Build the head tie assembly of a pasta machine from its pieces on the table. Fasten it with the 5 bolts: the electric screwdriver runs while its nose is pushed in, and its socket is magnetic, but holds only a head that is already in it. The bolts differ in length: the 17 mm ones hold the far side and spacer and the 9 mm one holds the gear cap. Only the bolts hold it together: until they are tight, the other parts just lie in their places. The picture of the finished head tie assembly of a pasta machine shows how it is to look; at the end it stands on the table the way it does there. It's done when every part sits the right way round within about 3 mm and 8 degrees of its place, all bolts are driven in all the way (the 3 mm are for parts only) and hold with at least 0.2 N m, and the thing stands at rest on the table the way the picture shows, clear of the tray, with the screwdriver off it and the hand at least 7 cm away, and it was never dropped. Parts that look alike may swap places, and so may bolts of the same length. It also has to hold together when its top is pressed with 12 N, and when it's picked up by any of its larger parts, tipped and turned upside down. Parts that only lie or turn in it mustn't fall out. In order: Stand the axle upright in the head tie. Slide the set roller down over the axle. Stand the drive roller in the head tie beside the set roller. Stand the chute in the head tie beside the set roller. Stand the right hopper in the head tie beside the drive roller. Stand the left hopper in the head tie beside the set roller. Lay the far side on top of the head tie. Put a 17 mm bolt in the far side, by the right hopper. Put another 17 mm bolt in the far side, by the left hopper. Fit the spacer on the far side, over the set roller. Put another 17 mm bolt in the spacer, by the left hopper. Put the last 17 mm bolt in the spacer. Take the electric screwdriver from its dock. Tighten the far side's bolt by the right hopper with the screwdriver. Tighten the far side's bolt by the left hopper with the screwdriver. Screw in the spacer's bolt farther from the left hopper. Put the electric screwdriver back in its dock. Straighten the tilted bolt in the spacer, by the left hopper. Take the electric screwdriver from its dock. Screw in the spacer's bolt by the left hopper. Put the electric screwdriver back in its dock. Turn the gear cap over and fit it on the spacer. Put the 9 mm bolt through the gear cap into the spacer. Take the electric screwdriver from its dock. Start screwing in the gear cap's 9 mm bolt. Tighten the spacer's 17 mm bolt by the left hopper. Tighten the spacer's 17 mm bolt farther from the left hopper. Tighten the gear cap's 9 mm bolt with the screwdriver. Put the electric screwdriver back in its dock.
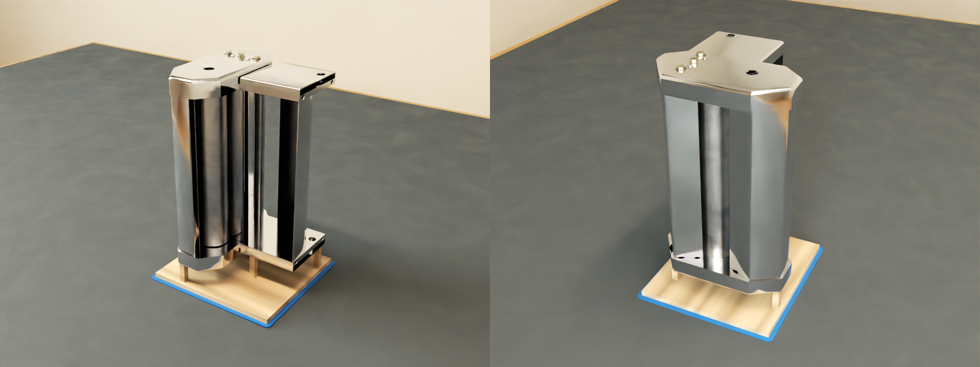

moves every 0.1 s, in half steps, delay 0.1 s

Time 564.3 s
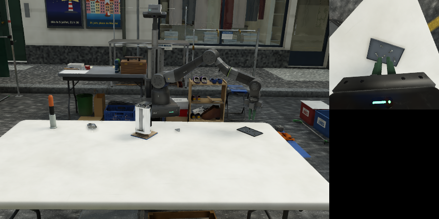C518 R651665723500600500586500449015e582567772

R492508497502522498500
R490510495502528496500
R490510495502532496500
R490510493502534496500
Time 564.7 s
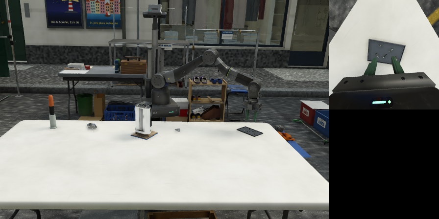C518 R650667722502600502575500434042e582567770

R488512493502536496500
R488510493502536496500
R488508495504536496500
R488510495504536496500
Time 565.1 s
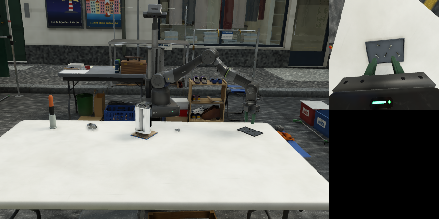C518 R648670720505600502558499418042e581566769

R488510493502536496500
R488510493502536494500
R488510495502534496500
R490508497502532496500
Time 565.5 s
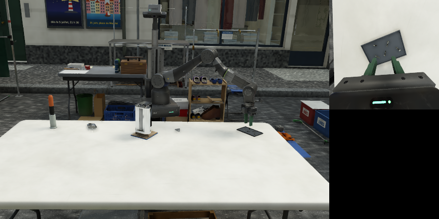C518 R646672719509600502533499406042e579565768

R492508499502528496500
R494510498502520498500
R496516498502514498500
R498516500500508498500
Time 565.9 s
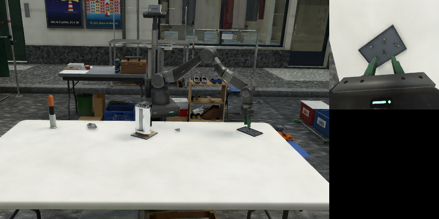C518 R644675718512599502512501401042e579565767

hold
hold
hold
hold
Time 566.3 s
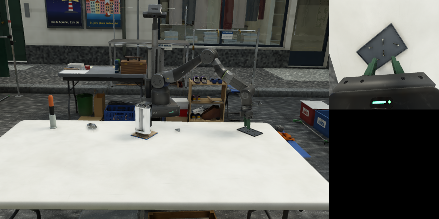C518 R644677718512599501509500400042e579566767

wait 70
R498498502500500500468
R496502502500498500500
R496506502500496502500
R498508502
R500510502
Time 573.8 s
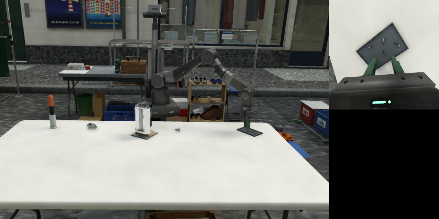C518 R644678718511599502511501401036e579566767

R498510502
R498508502
R498508500
R498508500
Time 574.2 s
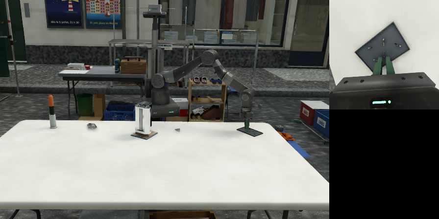C518 R644681718511599502511501401010e580568766

R498508500
R498508502
R498508502
R498508502
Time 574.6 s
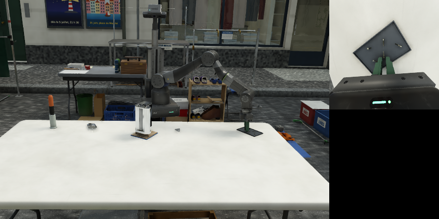C518 R644683718511599502511501401010e581570766

hold
R496502502
R496502500
R498502500
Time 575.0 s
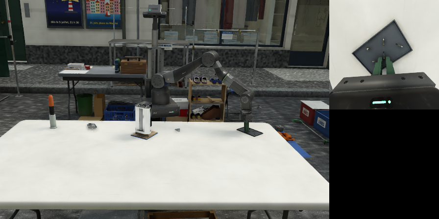C518 R644684718511599502511501401010e581570766

hold
R498500502
R498502502
hold
R498498500
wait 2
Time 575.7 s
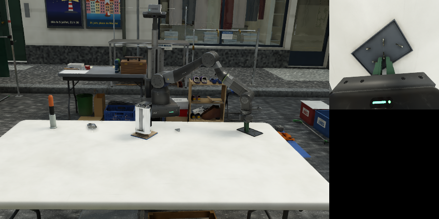C518 R644685718511599502511501401010e581571766

R498498502
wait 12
R498498500502500498500
R496498500502502498490
hold
hold
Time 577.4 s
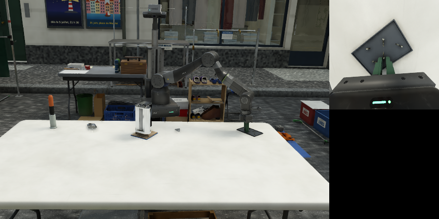C518 R644685718512599503511501401010e581570765

hold
hold
hold
hold
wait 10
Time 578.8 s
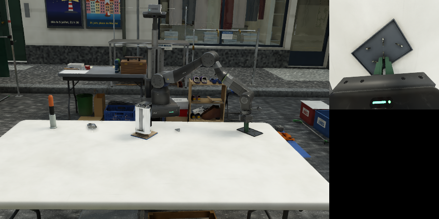C518 R644685718512599503510501401006e581570765

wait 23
R498492502
R498474502
R492454500500500502500
R478440497499500510500
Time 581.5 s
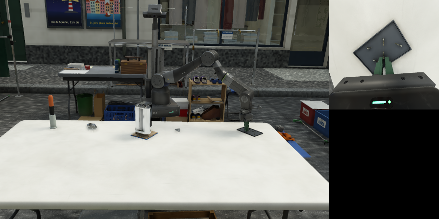C518 R643682718512599503510501401006e580569766

R459436493497502518500
R437436488498502524500
R417438481500502526500
R404442478500502526500
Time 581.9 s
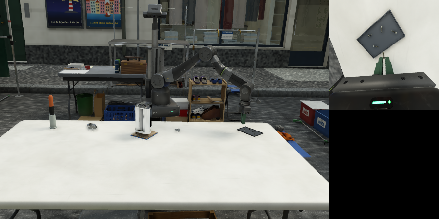C518 R633668716498600501509501400006e576561767

R398448478498502526500
R397450480498502526500
R394452479500502526500
R392454477499502524500
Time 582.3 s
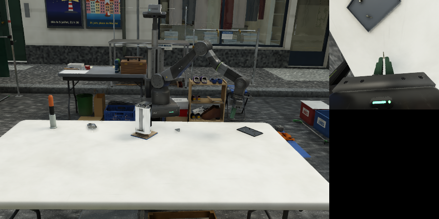C518 R609656710477597501507502400006e566551766

R392456479498502524500
R392456479498502524500
R394458479499502524500
R393458481499502524500
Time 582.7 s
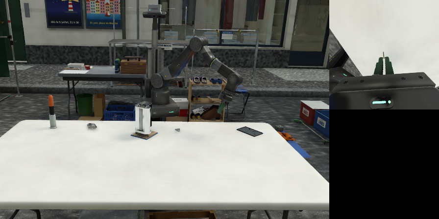C518 R587647705461592500506502400006e558544765

R393460481498502524500
R392462479498502524500
R392464477499502524500
R390464479499502522500
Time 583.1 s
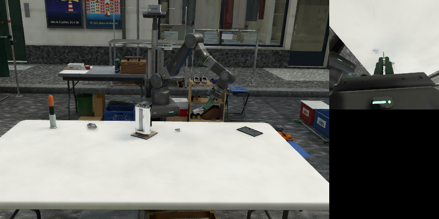C518 R567640701448585500504502400006e552540764

R390464479497502522500
R390466479498502524500
R390468479499502524500
R391470481499502524500
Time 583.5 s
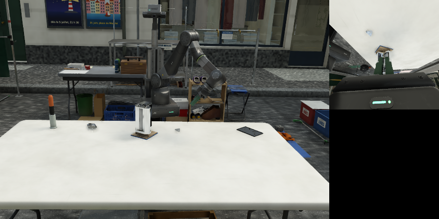C518 R544632696434575500502502400006e544536761

R389470481498500524500
R388472479498500524500
R390474479498502524500
R393482481498502526500
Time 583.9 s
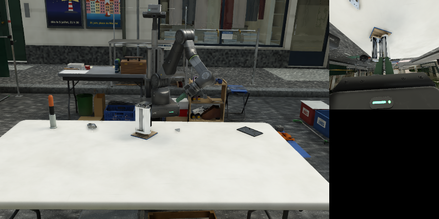C518 R520626692422563500500501400006e535534758

R399488484498502526500
R411496488499502524500
R427502493499500520500
R446512497499500512500
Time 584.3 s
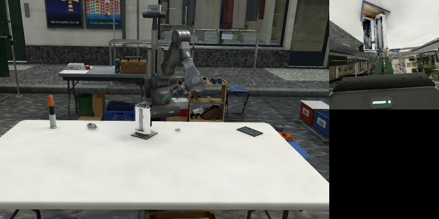C518 R499624688412548501499500400006e529535753

R464516500499500508500
R482512501
hold
hold
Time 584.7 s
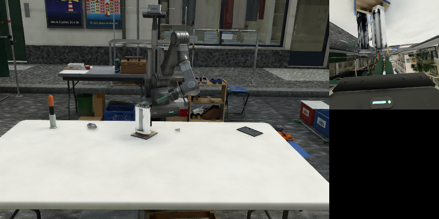C518 R493627688410543501499499400006e527537749

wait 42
R496498502
R484498501
R470498502500500504500
R458498501501502512500
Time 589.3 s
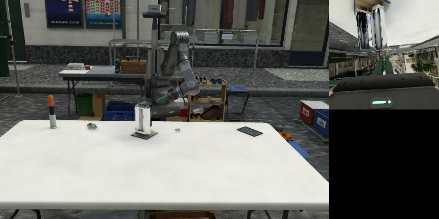C518 R492627688410543501499499400006e526537749

R452498501501502518500
R454502501501502520500
R462506502499502518500
R476512501501500512500
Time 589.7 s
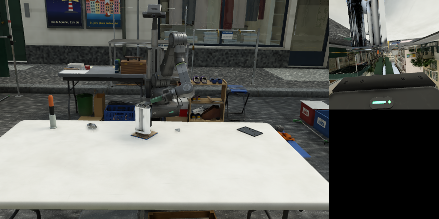C518 R482627688406533503497500400006e523539744

R488514503500500504500
R496510502
hold
hold
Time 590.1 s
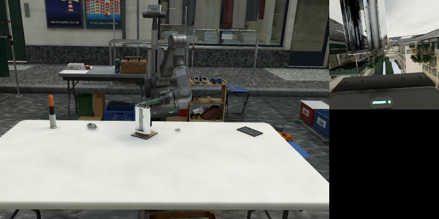C518 R479629688404528503497500400006e523542741

hold
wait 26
R498502504
hold
R500504502
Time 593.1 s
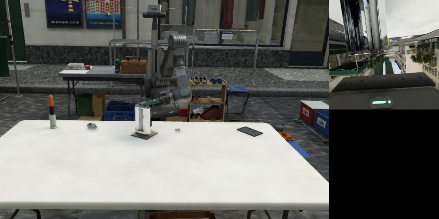C518 R479630688404528503497500400006e523542741

hold
R500504502
hold
R498504502
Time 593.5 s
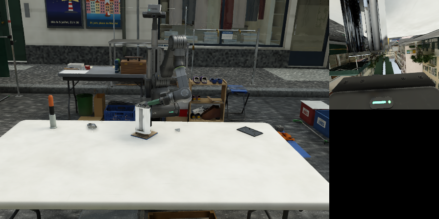C518 R479631688404528503497500400006e523542741

hold
R500504502
R500504502
hold
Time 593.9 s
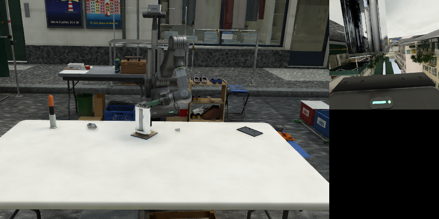C518 R479632688404528503497500400006e523543740

R498502502
R498504502
R500504502
R500504502
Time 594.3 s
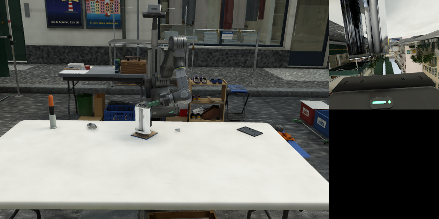C518 R479633688404528503497500400006e523543740

R500504502
hold
R500498502
hold
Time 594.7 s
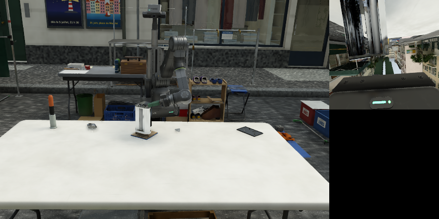C518 R479633688404528503497500400006e524544739

hold
hold
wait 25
R498500502498498500515
R498500502498498500503
